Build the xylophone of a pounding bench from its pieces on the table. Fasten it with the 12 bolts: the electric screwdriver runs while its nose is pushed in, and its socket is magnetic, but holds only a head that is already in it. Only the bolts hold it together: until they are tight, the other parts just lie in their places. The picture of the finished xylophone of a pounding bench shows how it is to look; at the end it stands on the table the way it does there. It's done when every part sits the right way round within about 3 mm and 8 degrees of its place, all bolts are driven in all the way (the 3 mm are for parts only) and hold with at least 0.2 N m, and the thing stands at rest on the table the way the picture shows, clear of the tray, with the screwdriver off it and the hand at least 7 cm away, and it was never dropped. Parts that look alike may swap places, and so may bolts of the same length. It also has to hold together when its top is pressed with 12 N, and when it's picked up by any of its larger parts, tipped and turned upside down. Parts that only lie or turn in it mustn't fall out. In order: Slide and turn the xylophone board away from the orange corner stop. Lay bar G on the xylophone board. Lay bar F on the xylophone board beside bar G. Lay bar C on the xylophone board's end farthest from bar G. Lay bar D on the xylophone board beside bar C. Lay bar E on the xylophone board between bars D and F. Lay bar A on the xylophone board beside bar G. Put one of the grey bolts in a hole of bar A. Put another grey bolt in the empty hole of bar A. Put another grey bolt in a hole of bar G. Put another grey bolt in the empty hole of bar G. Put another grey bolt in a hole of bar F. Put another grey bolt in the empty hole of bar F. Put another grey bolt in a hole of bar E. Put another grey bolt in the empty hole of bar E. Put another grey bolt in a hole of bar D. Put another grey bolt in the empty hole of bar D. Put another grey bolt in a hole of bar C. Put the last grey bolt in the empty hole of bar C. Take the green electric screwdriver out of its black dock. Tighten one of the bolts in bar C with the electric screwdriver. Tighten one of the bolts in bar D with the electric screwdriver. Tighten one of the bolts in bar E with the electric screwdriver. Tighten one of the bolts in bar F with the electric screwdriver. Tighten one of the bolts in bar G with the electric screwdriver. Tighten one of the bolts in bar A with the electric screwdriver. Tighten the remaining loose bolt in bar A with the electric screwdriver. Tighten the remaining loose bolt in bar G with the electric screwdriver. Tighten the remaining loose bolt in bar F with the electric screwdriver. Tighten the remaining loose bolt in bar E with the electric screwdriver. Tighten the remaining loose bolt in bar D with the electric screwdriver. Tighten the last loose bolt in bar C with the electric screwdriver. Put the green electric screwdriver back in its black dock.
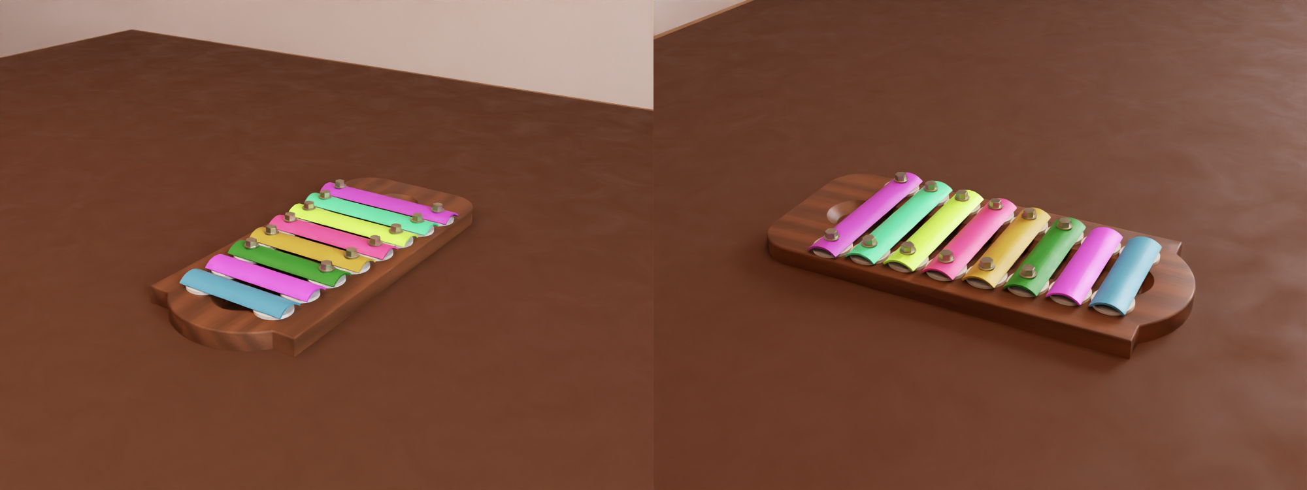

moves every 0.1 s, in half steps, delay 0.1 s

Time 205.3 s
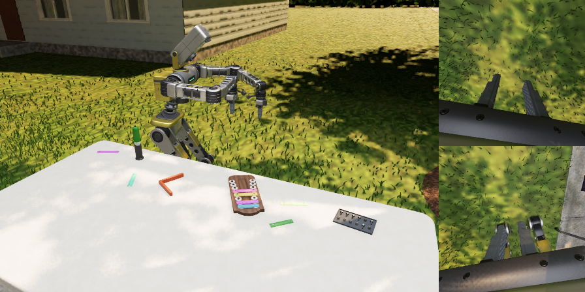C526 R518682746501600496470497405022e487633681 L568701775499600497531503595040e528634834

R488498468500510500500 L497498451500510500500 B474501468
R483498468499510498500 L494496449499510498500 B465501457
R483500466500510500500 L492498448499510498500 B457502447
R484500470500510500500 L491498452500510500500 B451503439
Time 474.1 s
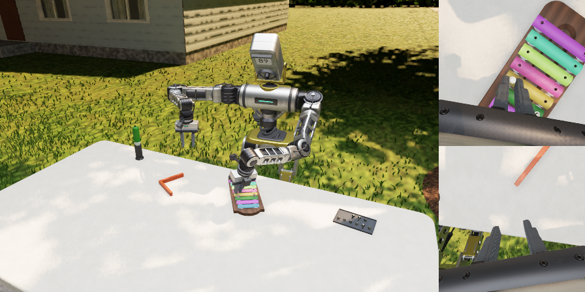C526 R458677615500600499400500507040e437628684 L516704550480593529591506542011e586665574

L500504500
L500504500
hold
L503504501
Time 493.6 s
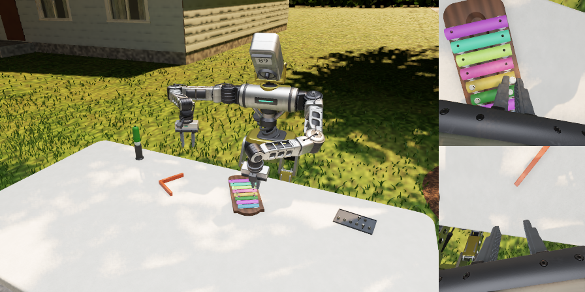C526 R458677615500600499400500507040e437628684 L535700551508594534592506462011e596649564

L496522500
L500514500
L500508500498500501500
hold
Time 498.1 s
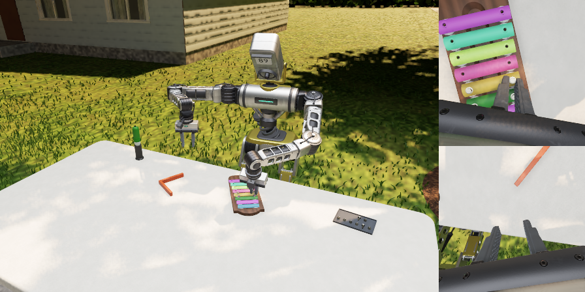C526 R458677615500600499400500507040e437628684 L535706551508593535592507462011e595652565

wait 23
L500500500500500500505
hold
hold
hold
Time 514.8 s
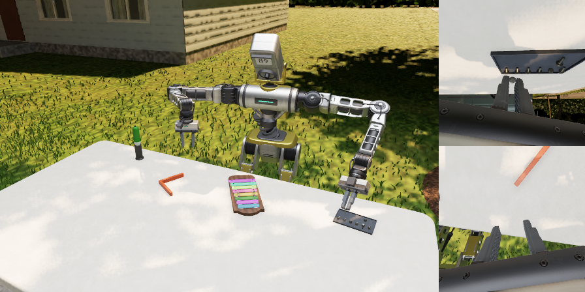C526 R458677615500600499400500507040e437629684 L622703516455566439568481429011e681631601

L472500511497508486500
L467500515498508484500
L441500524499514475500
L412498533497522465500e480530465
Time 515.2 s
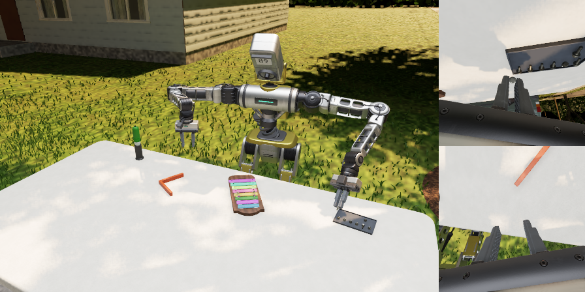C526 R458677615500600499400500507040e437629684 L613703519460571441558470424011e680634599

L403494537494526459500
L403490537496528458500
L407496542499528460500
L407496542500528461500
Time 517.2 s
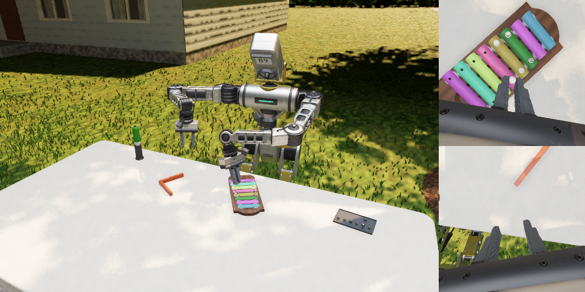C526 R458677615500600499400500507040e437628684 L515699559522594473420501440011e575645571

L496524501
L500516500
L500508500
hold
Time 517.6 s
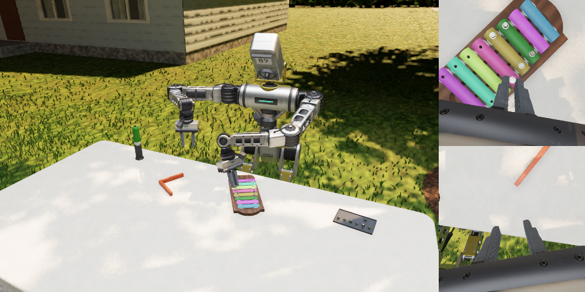C526 R458677615500600499400500507040e437628684 L515703559522594473420501440011e575647572

hold
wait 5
L499500498499500498500
hold
L500500500
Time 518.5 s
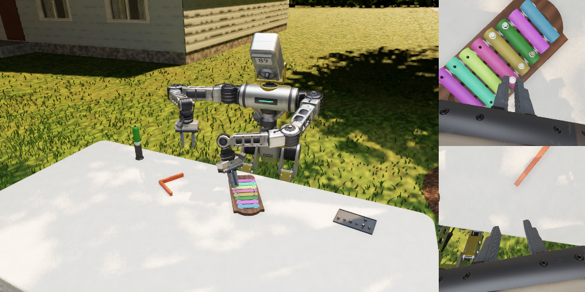C526 R458677615500600499400500507040e437628684 L515703559523593472420502440011e574646572

hold
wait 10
L498502501
L498506501
L498506501
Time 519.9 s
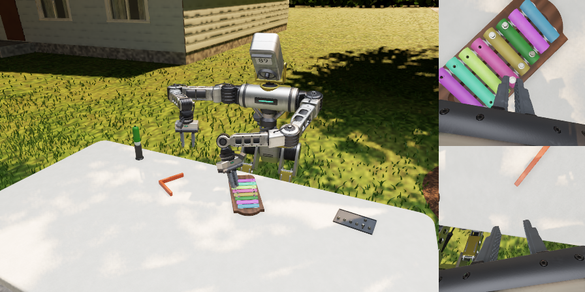C526 R458677615500600499400500507040e437628684 L515704559522593472420502440011e574647573

L498504501
hold
L500502500
L500504500
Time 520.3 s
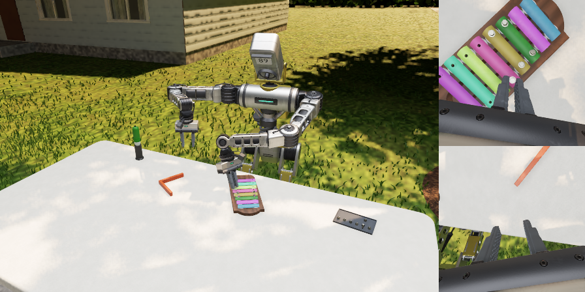C526 R458677615500600499400500507040e437628684 L514704559522593472420502440011e574647573

L501504502
L500506500
L502510499
L500500500
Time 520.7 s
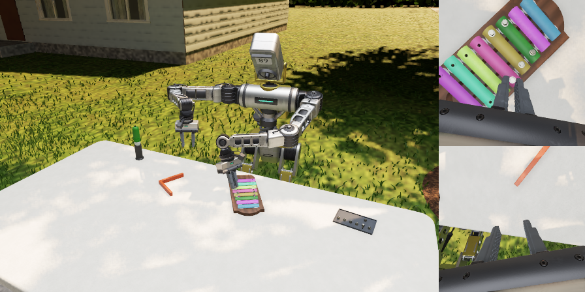C526 R458677615500600499400500507040e437628684 L514704559522593472420501440011e574647573

hold
hold
hold
hold
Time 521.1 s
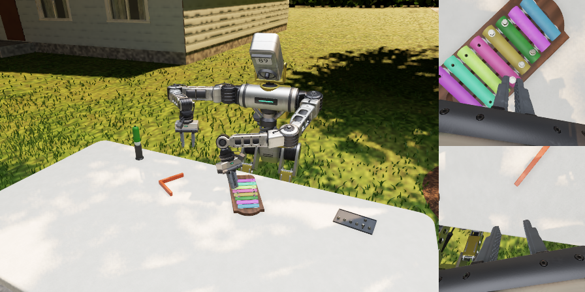C526 R458677615500600499400500507040e437628684 L514704559522593472420502440011e574647573

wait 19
L502500499502500499500
L504498499504500499500
L503498497504500499500
L499500498
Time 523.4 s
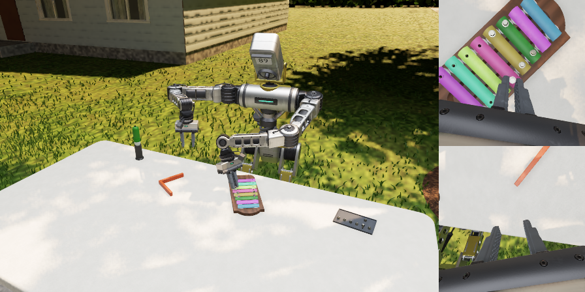C526 R458677615500600499400500507040e437628684 L515704559523594474420503440011e574647573

L498502501
L501504502
hold
L499504498
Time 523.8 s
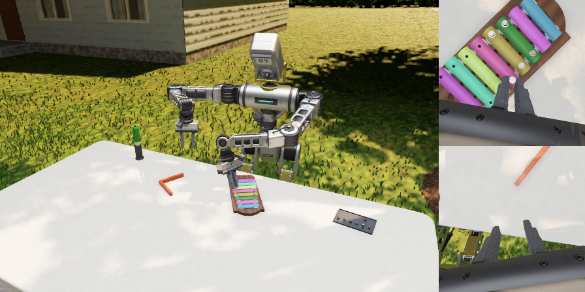C526 R458677615500600499400500507040e437628684 L515705559523594474420504440011e574647573

L499504498
L500504500
L502506499
L502506499
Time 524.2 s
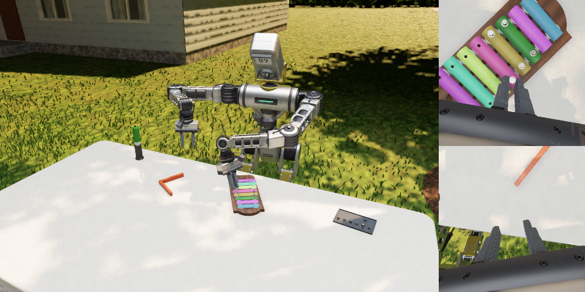C526 R458677615500600499400500507040e437628684 L515705559523594474420504440011e574647573

L502506499
hold
hold
hold
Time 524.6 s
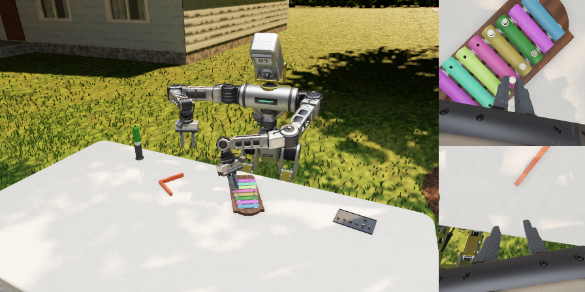C526 R458677615500600499400500507040e437628684 L515706559523594474420504440011e574648573

hold
hold
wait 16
L500500500500500500505
hold
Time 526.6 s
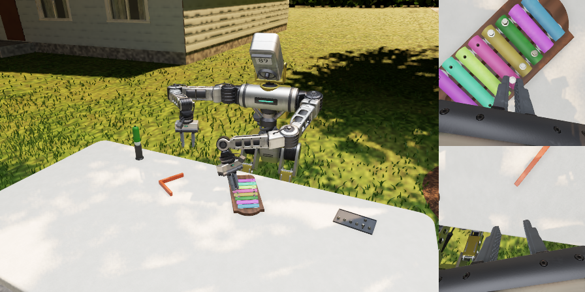C526 R458677615500600499400500507040e437628684 L515706559523594475420504440013e574648573

hold
hold
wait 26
L500496500
L500492500
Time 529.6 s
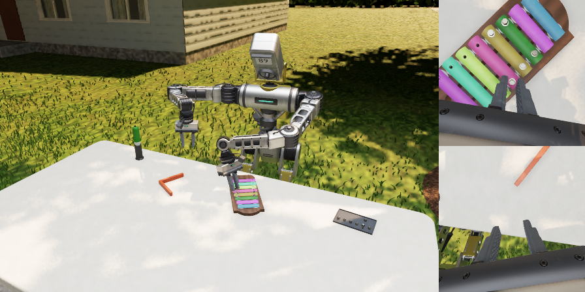C526 R458677615500600499400500507040e437628684 L515706559523594475420504440016e574648573

L500486500
L501478497
L509472494499496503500
L522474489496490506500
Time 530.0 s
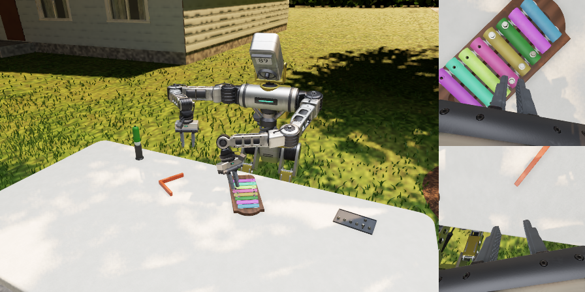C526 R458677615500600499400500507040e437628684 L516702558523594474421503439016e575646572

L546488475490482513500
L569498462484472519500
L586502457483466526500
L592504457483464528500e620520471
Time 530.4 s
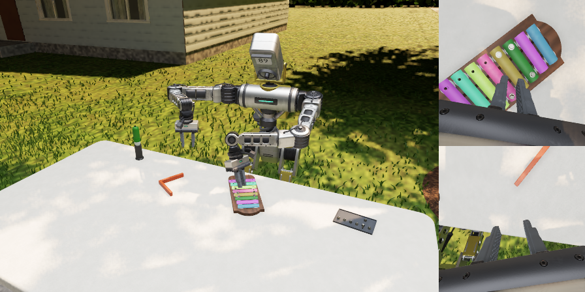C526 R458677615500600499400500507040e437628684 L527700552516594469432488428016e593647564

L594504454483462528500
L592504455484462530500
L594504454485464532500
L595506451486464534500
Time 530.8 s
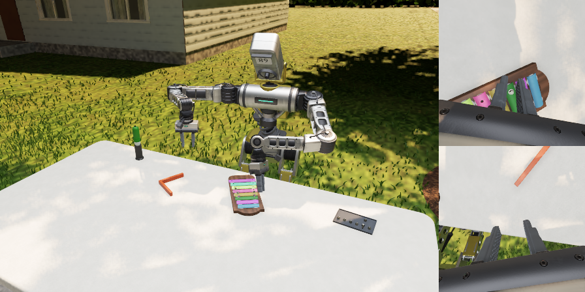C526 R458677615500600499400500507040e437628684 L548701542504592460460465415016e621650562

L592504450487464533500
L588504452490464534500
L588502450491464536500
L589500449491466536500
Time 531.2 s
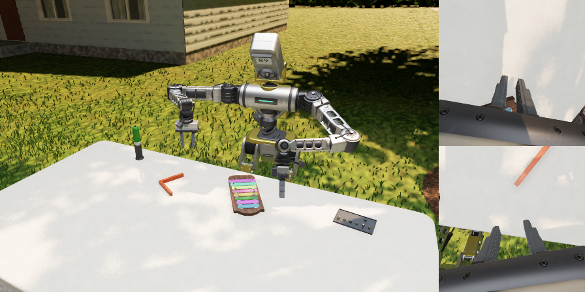C526 R458677615500600499400500507040e437628684 L568702531493587452496451413016e646651569

L588498452491466538500
L587498454491466538500
L592500455494468539500
L597502452495470541500
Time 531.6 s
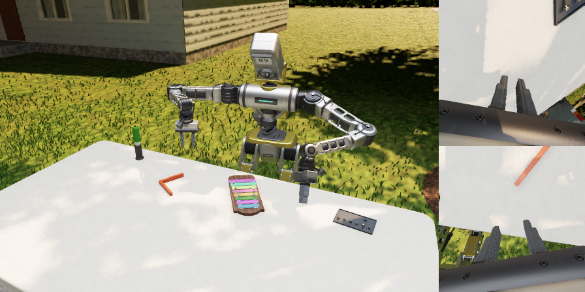C526 R458677615500600499400500507040e437628684 L587701521482580443533450420016e665646582

L595500453497470540500
L591500453497470542500
L592502450498472544500
L595504451500474543500
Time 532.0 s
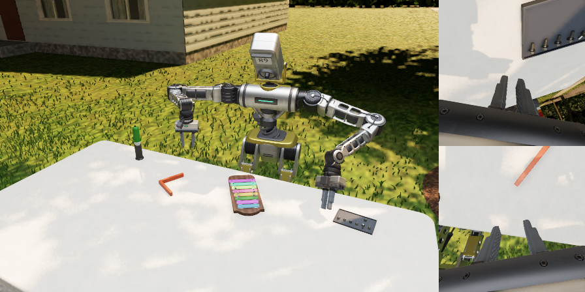C526 R458677615500600499400500507040e437628684 L608702510472571436564464432016e676640592

L592502455502476542500
L585502460500478539500
L563502468499484529500
L539500480501490519500
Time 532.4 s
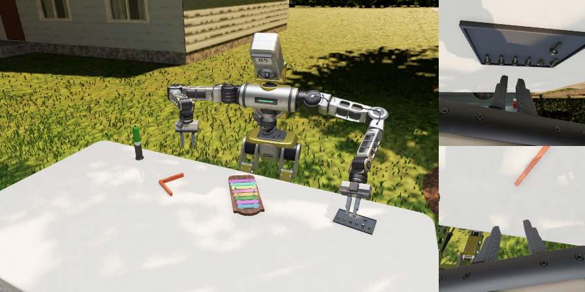C526 R458677615500600499400500507040e437628684 L628703501464562431583487445016e678636596

L527498483501492514500
L528500484501492514500
L523508488501494513500
L517518493501496508500
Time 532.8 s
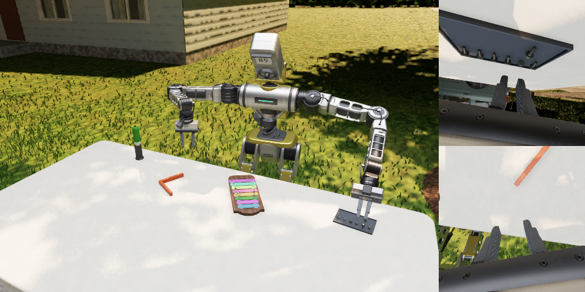C526 R458677615500600499400500507040e437628684 L634702497461558429587498450016e678637596

L507524497
L502520499
L500512500
hold
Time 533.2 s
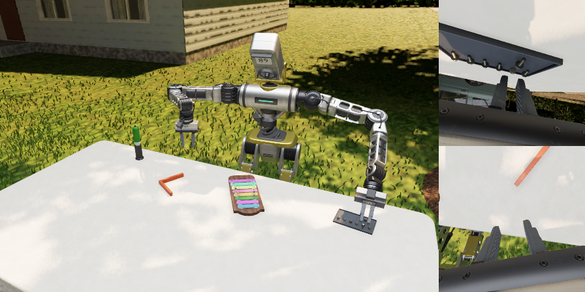C526 R458677615500600499400500507040e437628684 L635707496460557429587500451016e677640596

L500502500
hold
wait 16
L500502500
L498508501
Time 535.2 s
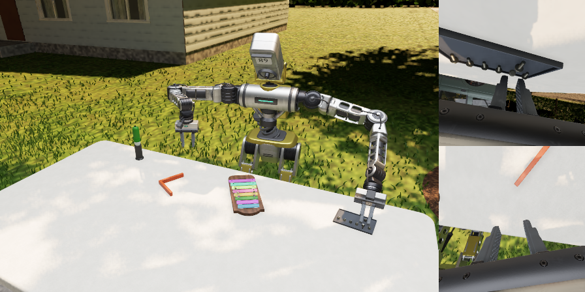C526 R458677615500600499400500507040e437628684 L635707496460557429587500451016e677641595

L498514501
L500514500
L500510500498500501500
hold
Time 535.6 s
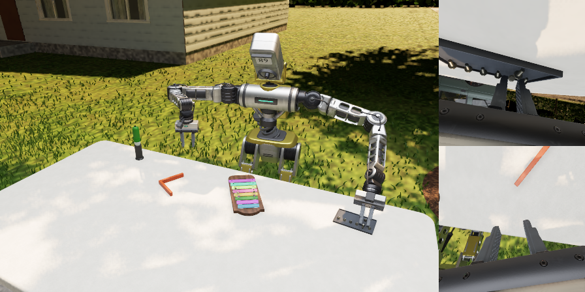C526 R458677615500600499400500507040e437628684 L635710496460557428587500451016e677643595

L500502500
L500502500500500500497
L500502500500500500497
L498502501500500500497
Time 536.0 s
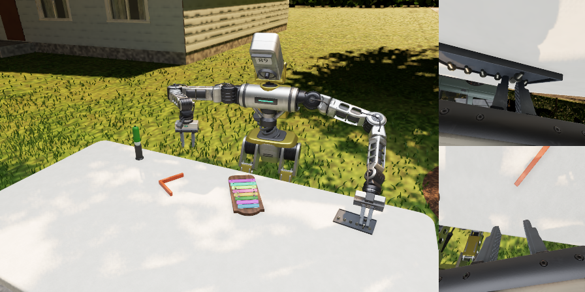C526 R458677615500600499400500507040e437628684 L635710496460557428587500451013e677643596

hold
L500502500502500499497
hold
hold
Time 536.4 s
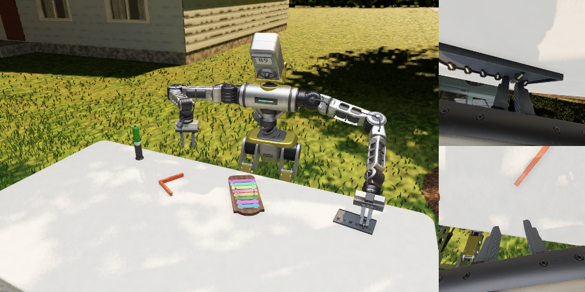C526 R458677615500600499400500507040e437628684 L635710496460557428587500451011e677643595

hold
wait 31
L500496500
L498486501
L496472500
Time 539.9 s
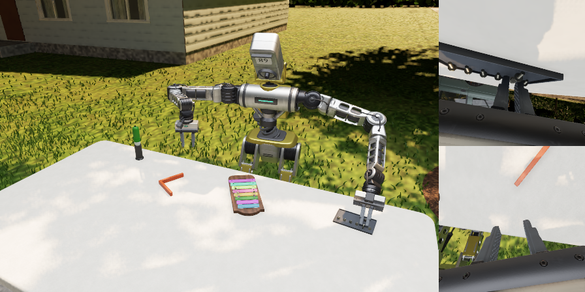C526 R458677615500600499400500507040e437628684 L635710497460557428587500451011e677641595

L493464503502500499500
L488472509506500498500
L480488514507500497500
L473498517509500494500
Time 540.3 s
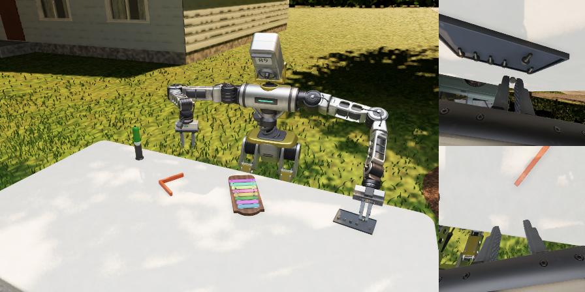C526 R458677615500600499400500507040e437628684 L632703498461560430587500451011e678636595

L471502518509500494500
L466502522512500493500e498492494
L441502536519500488500
L420500547525500486500
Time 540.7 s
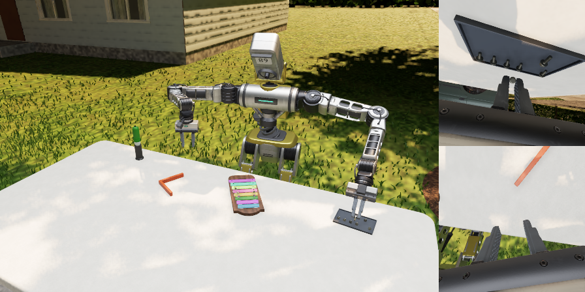C526 R458677615500600499400500507040e437628684 L626704503464568435587499451011e677635594

L413498552527498483500
L412496550527498483500
L411498553527500483500e461516451
L412500555529500482500
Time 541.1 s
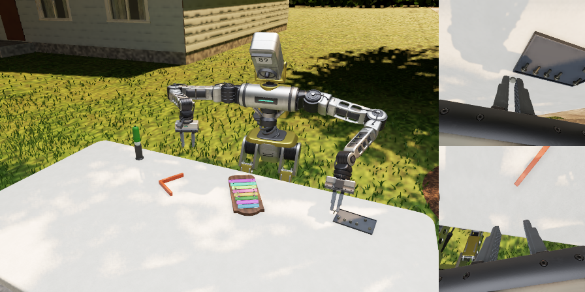C526 R458677615500600499400500507040e437628684 L606703514474583450587498452011e671639586

L411498551529500482500
L410498551530500484500
L412498548530500484500
L414498549529500482500
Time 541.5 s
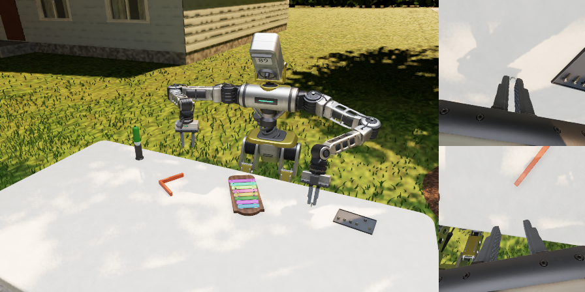C526 R458677615500600499400500507040e437628684 L586703526486594470587497451011e656643573

L417498551527500483500
L418496554527500483500e405502456
L419494556527500483500
L418492554527500483500
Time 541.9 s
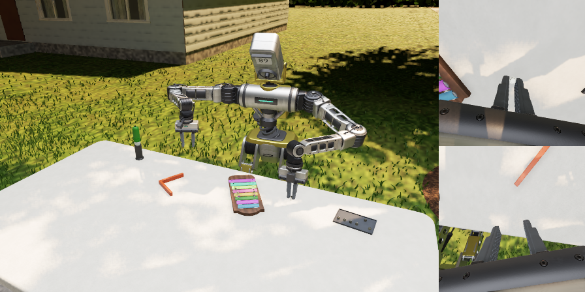C526 R458677615500600499400500507040e437628684 L568702537499600491587496450011e634645563

L418496554530502484500
L420496553528500484500
L418496554528500484500
L419494552526500485500
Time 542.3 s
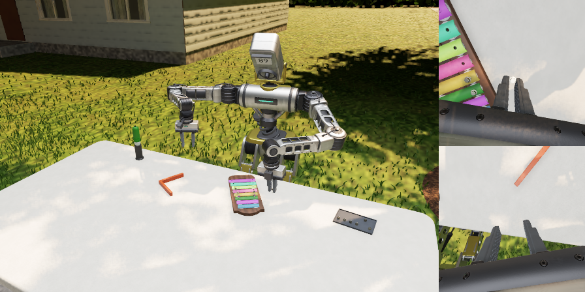C526 R458677615500600499400500507040e437628684 L550701549512598513586496449011e610646560

L431494543521500487500e404492513
L450498531515500490500e427484512
L472510516509500494500
L487520505
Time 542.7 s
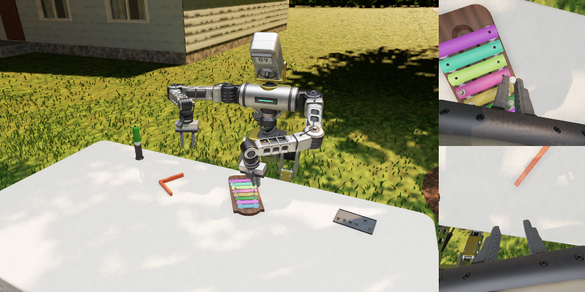C526 R458677615500600499400500507040e437628684 L536700558521594527586495448011e593644563

L494520502
L496514501
hold
hold
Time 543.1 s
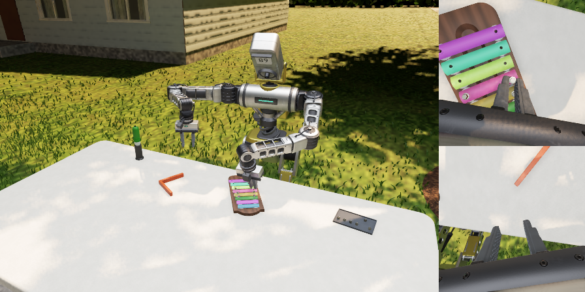C526 R458677615500600499400500507040e437628684 L535704558522594528586496449011e592646564

hold
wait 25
L500502500502500499500
L501504502
L501504502
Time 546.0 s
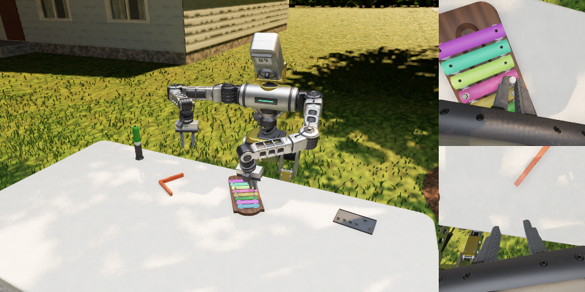C526 R458677615500600499400500507040e437628684 L535704558522593528586496449011e592646564

L501504502
hold
L500502500
hold
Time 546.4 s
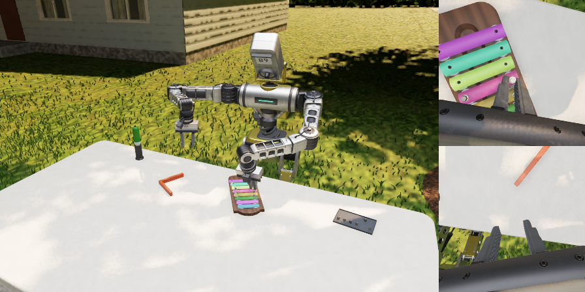C526 R458677615500600499400500507040e437628684 L535705558522593528586496448011e592646564

L500502500
L498504501
L497504499
L497502499
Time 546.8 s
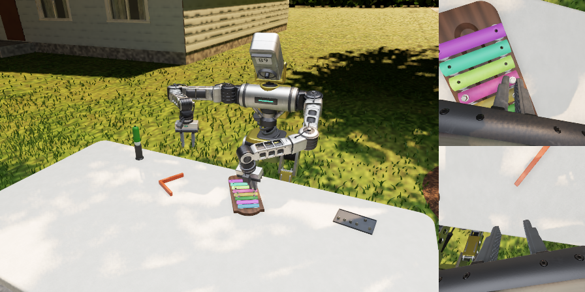C526 R458677615500600499400500507040e437628684 L535705558522593528586496449011e592646564

L500502500
hold
hold
hold
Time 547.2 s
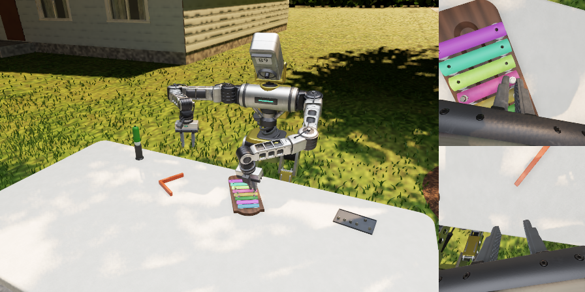C526 R458677615500600499400500507040e437628684 L535706558522593528586496448011e592647564

hold
hold
hold
hold
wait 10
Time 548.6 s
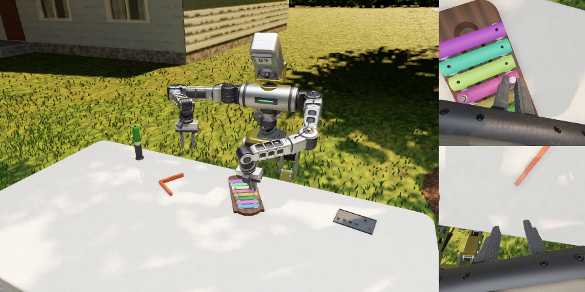C526 R458677615500600499400500507040e437628684 L535706558522593528586496449011e592647564

hold
hold
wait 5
L500500500500500500505
hold
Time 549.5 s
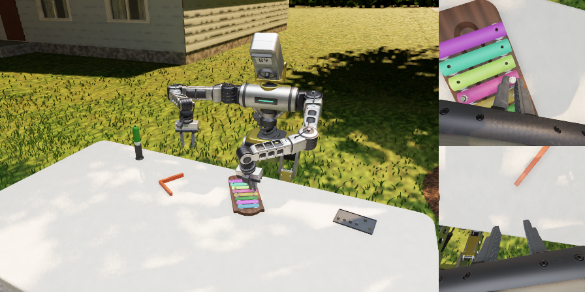C526 R458677615500600499400500507040e437628684 L535706558522593528586496449011e592647564

hold
hold
hold
hold
